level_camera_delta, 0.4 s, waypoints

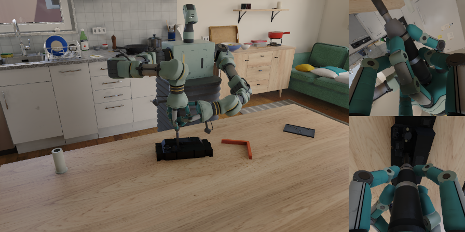R 11 471 963, 2 100 4, 26 -4 97, 23, tips 0 -21 145, 18 9 146, -15 8 144. L 11 436 972, -98 14 -15, 16 3 -99, 19, tips 0 29 146, 7 -10 142, -7 -9 142. Base. Camera 625, 0 41 91, 100 1 0

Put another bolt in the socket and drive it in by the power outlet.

R500503500500499500486t502522488i473479479m517490489 L498502500501500500486t500473487i503520495m501520494 B500500500
